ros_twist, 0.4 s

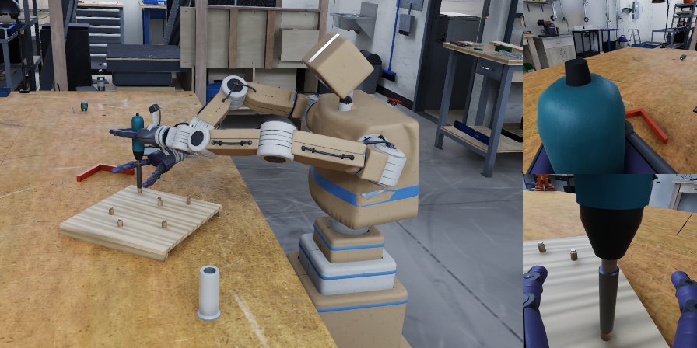R 690 -17 847, 80 56 -21, 57 -82 0, 126, tips 0 -75 146, 0 74 147. L 703 -85 968, 67 -74 -8, -74 -68 1, 0, tips 0 -23 143, 0 -30 157. Base. Camera 707 1523 1440, -24 -91 -35, -97 23 5

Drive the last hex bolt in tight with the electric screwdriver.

right_twist: {linear: {x: 0.000, y: 0.000, z: 0.000}, angular: {x: 0.00, y: 0.00, z: 0.00}}
right_gripper: {position: 0.126}
right_thumb: {thumb_x: 0.000, thumb_y: 0.000, thumb_z: 0.000}
right_index: {index_x: 0.000, index_y: 0.000, index_z: 0.000}
left_twist: {linear: {x: 0.000, y: -0.002, z: 0.000}, angular: {x: 0.00, y: 0.00, z: 0.00}}
left_gripper: {position: 0.000}
left_thumb: {thumb_x: 0.000, thumb_y: 0.000, thumb_z: 0.000}
left_index: {index_x: 0.000, index_y: 0.000, index_z: 0.000}
cmd_vel: {linear: {x: 0.000, y: 0.000}, angular: {z: 0.000}}
